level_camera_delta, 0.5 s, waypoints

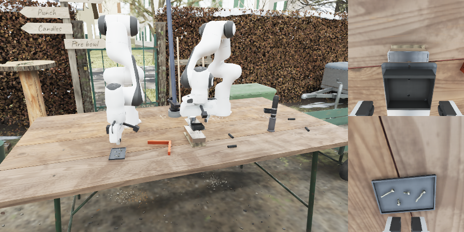R -280 498 1007, 0 100 0, 3 0 -100, 12. L 133 437 1130, 0 100 0, -98 0 -20, 76. Camera 575, 0 34 94, 100 0 0

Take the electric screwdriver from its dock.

R500500500500500500500 L599449534500502500500
